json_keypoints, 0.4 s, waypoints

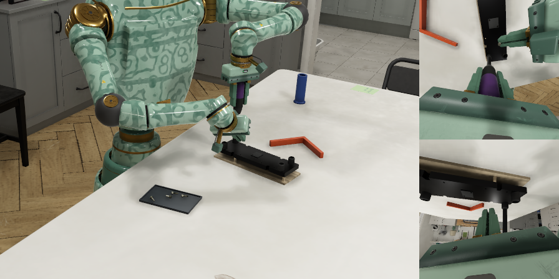R 462 63 88, -20 72 -67, -86 -46 -23, 3. L 402 103 180, 0 0 -100, -21 -98 0, 31. Base. Camera 1615 -1150 851, -66 62 -42, 67 74 5
{"right": {"points": [486.5, -23.4, 167.9, 471.9, 68.0, 90.7, 452.3, 57.6, 85.4]}, "left": {"points": [402.7, 102.7, 299.7, 397.3, 78.2, 179.7, 407.7, 127.6, 179.7]}, "base": [0.0, 0.0, 0.000]}

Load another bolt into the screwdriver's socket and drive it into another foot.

{"right": {"points": [480.7, -0.4, 143.0, 465.9, 93.5, 69.1, 446.6, 88.3, 69.0]}, "left": {"points": [402.2, 103.6, 294.3, 400.6, 93.2, 174.3, 404.9, 113.0, 174.2]}, "base": [0.2, -0.3, 0.001]}
